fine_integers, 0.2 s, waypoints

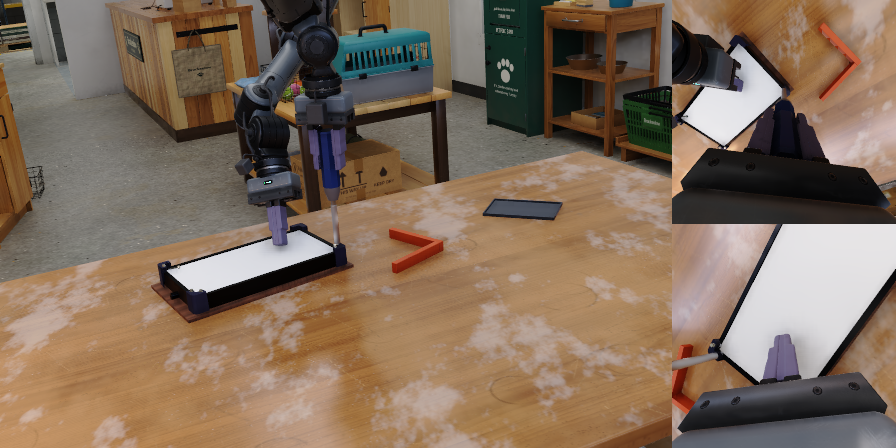R 347 16 50, 8 48 -87, 85 -50 -19, 0. L 248 76 203, 1 1 -100, -81 58 0, 30. Base. Camera 535 1400 583, -20 -92 -35, -96 24 -10
34728,1596,5039,-23830,-12959,-4365,0,24810,7572,20342,-14309,27840,58,2973,0,0,0

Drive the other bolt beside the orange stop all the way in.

34642,1552,4838,-23875,-12949,-4322,215,24761,7656,20052,-14327,27856,43,0,0,0,0
